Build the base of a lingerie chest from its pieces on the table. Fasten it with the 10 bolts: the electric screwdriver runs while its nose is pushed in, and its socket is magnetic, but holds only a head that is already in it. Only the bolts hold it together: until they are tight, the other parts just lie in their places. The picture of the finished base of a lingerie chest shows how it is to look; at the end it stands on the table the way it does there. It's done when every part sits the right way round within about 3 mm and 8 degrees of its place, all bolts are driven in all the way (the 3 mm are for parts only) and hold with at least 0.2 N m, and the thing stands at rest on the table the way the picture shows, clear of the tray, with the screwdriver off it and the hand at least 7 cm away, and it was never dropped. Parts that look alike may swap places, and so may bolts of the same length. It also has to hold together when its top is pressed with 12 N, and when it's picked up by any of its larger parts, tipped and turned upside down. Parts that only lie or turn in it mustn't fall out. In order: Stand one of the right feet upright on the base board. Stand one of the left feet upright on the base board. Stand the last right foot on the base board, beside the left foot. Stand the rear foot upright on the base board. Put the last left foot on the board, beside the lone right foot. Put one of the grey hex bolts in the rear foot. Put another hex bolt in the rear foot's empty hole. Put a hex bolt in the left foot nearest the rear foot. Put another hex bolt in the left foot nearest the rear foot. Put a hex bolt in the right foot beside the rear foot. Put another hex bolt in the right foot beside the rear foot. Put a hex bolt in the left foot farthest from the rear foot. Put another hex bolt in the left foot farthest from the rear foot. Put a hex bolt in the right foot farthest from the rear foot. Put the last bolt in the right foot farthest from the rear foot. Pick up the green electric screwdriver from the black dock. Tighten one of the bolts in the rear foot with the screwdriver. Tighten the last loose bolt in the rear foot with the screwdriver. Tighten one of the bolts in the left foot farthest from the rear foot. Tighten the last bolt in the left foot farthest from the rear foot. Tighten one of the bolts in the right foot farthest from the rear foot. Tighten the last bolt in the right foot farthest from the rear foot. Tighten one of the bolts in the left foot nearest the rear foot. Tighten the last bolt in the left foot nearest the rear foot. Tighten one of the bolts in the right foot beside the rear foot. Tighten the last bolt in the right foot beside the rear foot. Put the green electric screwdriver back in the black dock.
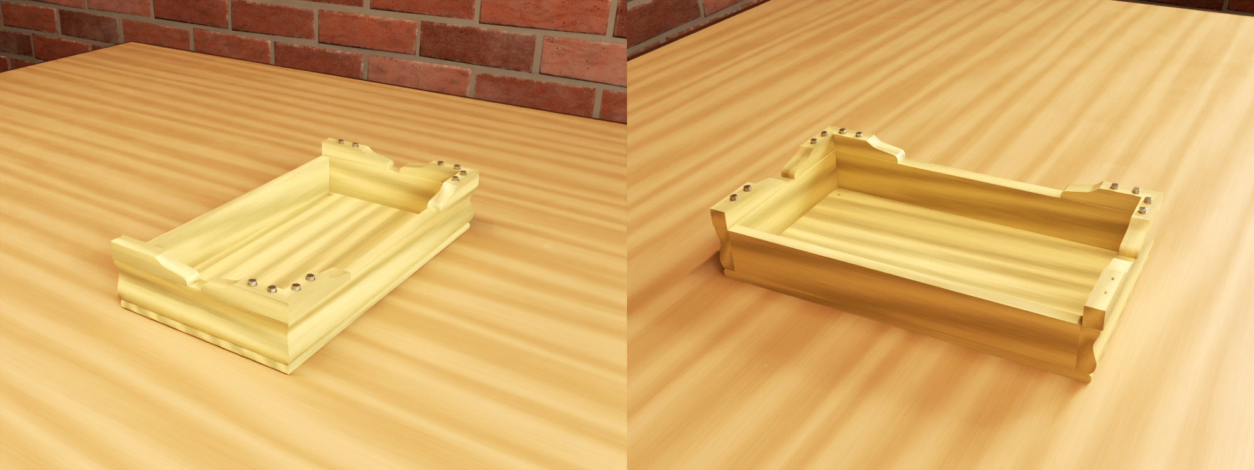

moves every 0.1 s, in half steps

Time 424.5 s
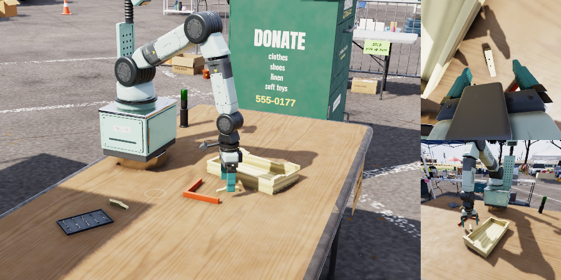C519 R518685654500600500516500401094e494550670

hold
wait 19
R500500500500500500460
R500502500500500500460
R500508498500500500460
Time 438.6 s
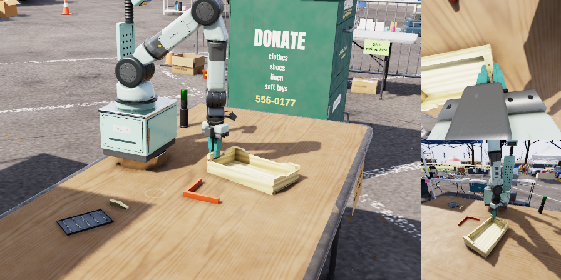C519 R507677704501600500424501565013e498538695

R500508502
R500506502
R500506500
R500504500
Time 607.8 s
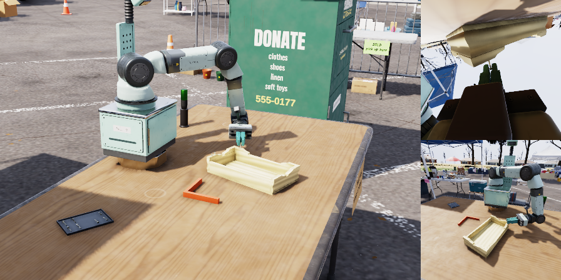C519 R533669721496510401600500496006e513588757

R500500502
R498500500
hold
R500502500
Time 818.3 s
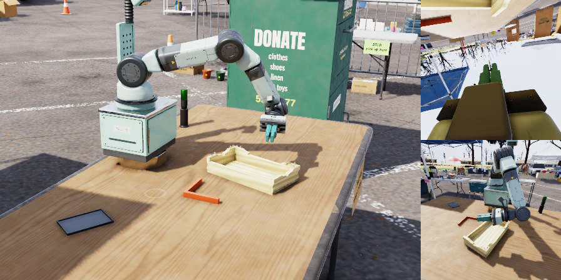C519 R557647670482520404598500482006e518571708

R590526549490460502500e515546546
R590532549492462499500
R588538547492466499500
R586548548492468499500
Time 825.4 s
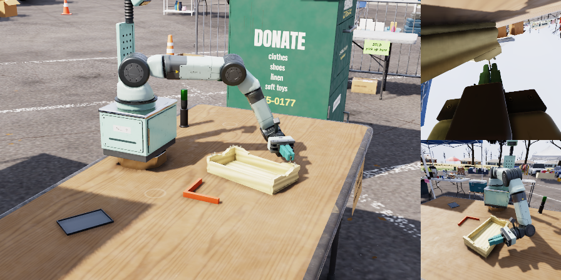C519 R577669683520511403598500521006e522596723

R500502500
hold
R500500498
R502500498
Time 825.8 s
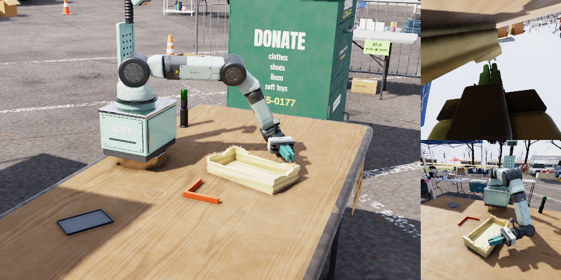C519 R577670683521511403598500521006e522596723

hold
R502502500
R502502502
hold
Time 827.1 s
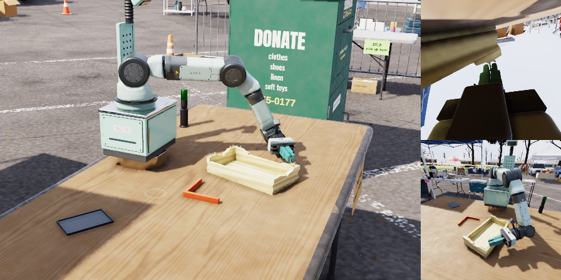C519 R577670683520510403598500521006e522597723

R500506500
R500506500
hold
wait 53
R500500500500500500514
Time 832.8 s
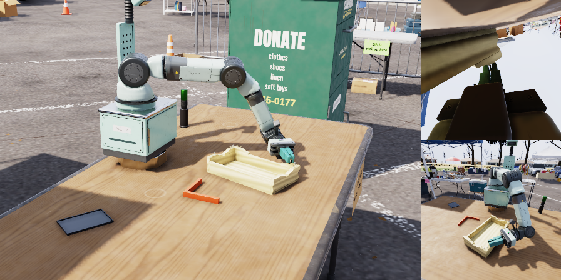C519 R577672683521511403598500521006e522598723

R500500500500500500504
hold
hold
R500498502
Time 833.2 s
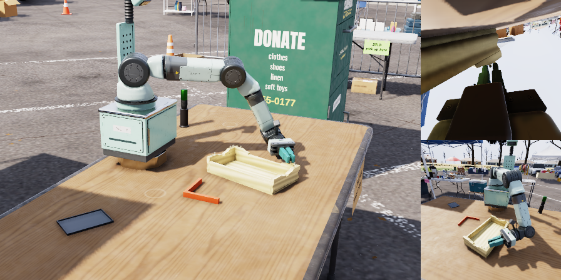C519 R577672683521511403598500521010e522598723

R499494508
R498486512
R498478512
R492468515502502500500
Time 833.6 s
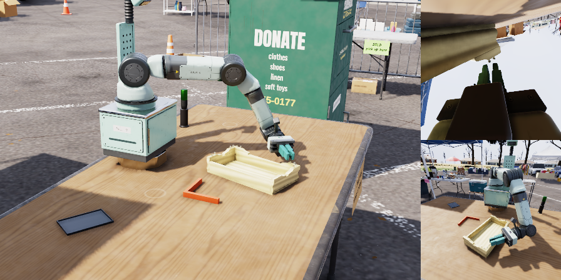C519 R577669685521510403598500521010e522595724

R483456523504504501500e498450498
R472452539510508502500
R456456557517514504500
R444462573521518503540
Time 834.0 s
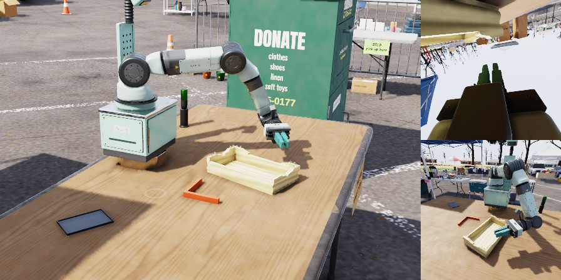C519 R571659693515518403599500515010e521583725

R439466580523518503540
R434470587525520502540e487450508
R434474587525522502540
R434476585524522500539e485456521
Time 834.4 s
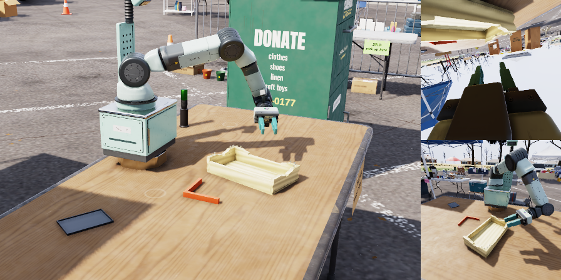C519 R558652711501535406600500501045e518571728

R436478583524520500500e480452531
R434482583524520500500
R432484583524520498500
R431484589526522496500
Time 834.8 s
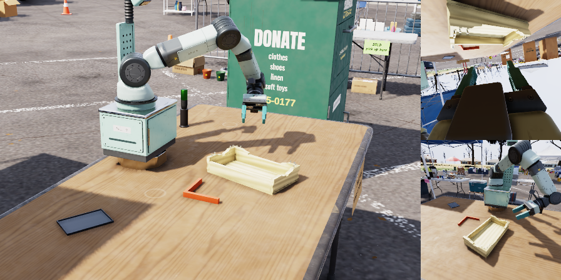C519 R543648730489551415599500487070e514561733

R433486589526522496500
R434488587524520496500
R435488589524520496500e487478508
R435488591525522494500
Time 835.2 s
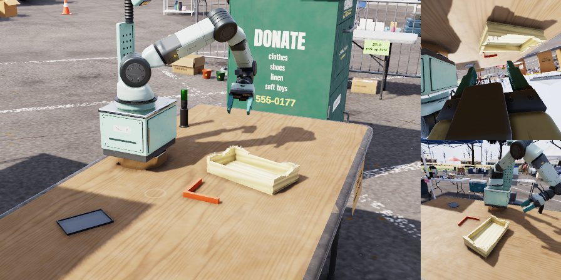C519 R529645749480566427596500473070e511555736

R437486593525522492500
R439488590523520492500
R439488590523520492500
R437488593525522490500e484480513
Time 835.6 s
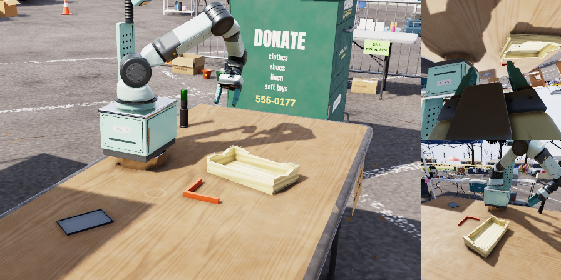C519 R516642769475579444591500459070e506549739

R439490590523522490500
R439492590523520488500
R439494590523520488500
R441494590522520486500
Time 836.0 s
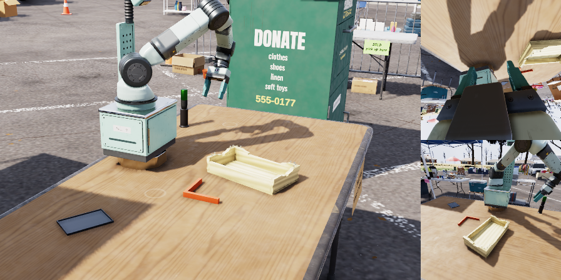C519 R503640788475589461584500446070e502545744

R441492592522520486500
R441492592520520487500e474484530
R439492592520520485500
R441494592520520483500
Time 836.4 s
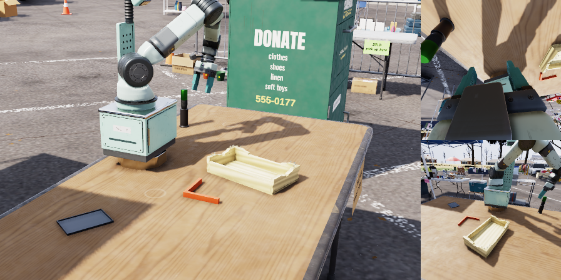C519 R492639806480595476576500435070e495541751

R445494593520520483500
R445496593520520483500
R445498587518520483500e455492549
R446504581516518483500
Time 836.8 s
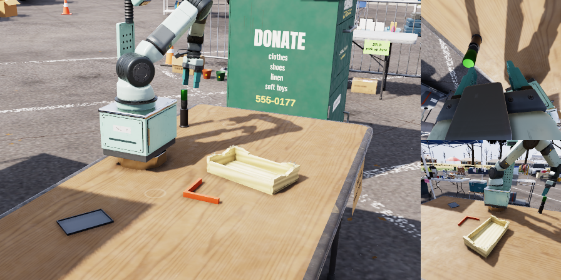C519 R478638829492599493564500423070e486538762

R459512565512514486500
R474512542509508491500
R489508520
R499502504
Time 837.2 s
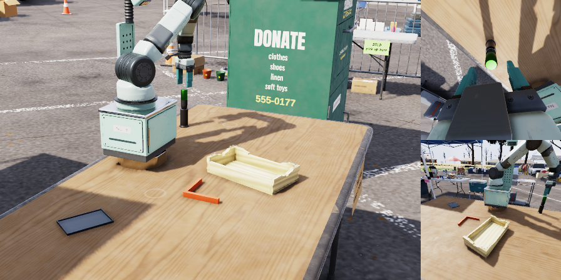C519 R472640838499600500558500419070e480539769

hold
R500500498500500498500
hold
R500500500500500500500
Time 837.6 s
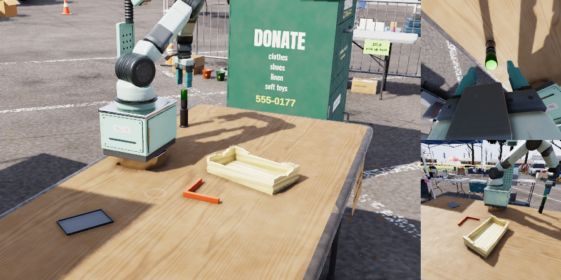C519 R472640838500600500558500419070e479538770

hold
hold
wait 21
R500500500500500500476
R500510500
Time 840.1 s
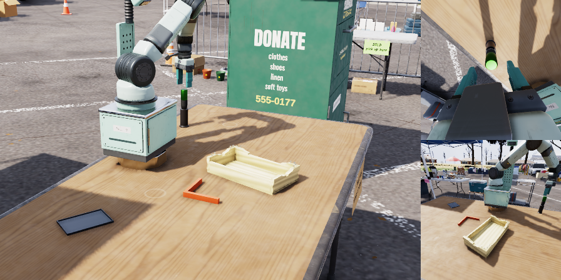C519 R472640838500600500558500419067e479538770

R500528500
R498548500
R498562500
R500566500e512536523
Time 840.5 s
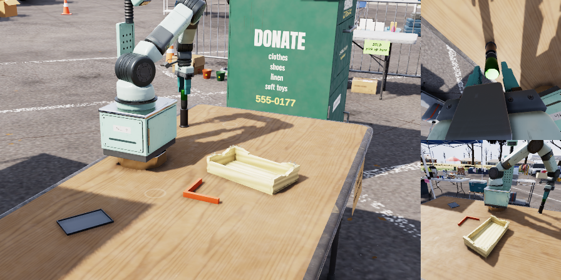C519 R471651838500600499558500419046e480543773

R500570500
R500564498
R498548498
R500530498
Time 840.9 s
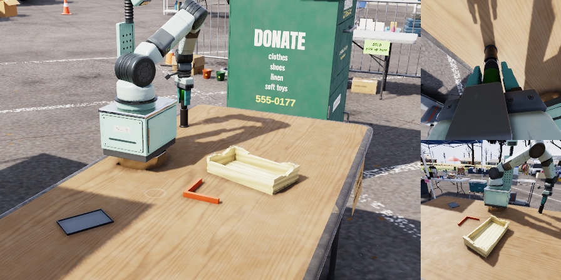C519 R471663838500600499558500419046e482550778

R500512500
hold
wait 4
R500502500
R502506500
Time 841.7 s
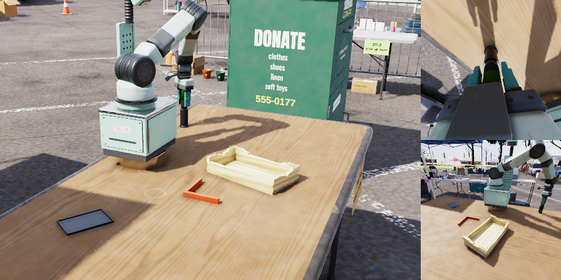C519 R471664838500600500558500419046e482551779

R502508500
R500506498
R498506498
R500506498
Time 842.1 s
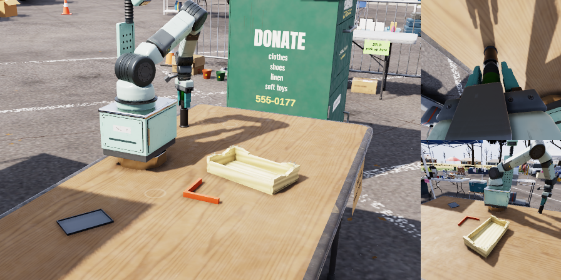C519 R471666838500600500558500419046e482552779

R500506498
R500500500
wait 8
R500500498500500500460
R500500498500500500460
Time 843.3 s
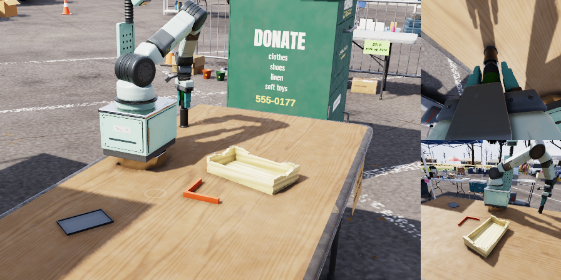C519 R471666838500600500558500419046e482552779

R500500500500500500460
R500500500500500500462
hold
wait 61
R500496500
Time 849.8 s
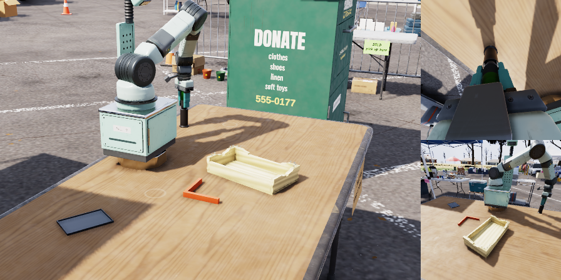C519 R471665838500600500558500419033e482552779

R500474500
R502446500
R502418500
R503404495
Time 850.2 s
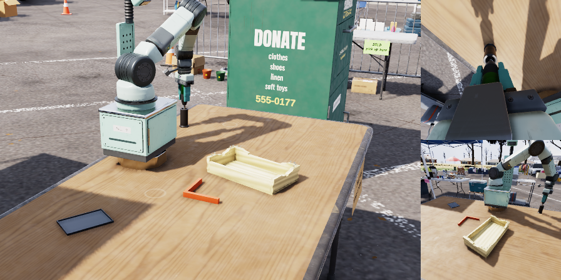C519 R472655838500600500558500418033e481545775

R510410486500502500500
R520428475500506500500
R537456448498512500500
R547480426498516500500e517464437
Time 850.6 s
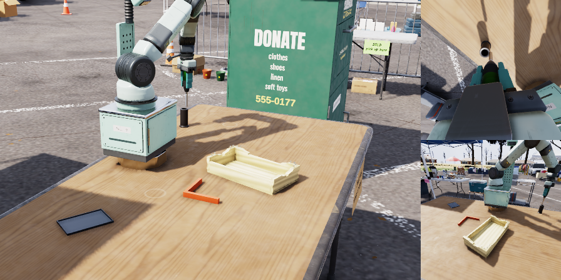C519 R476640831500600500554500416033e480535764

R551496413500516500500
R546498414500516500500
R545498410500516500500
R547498408500518500500
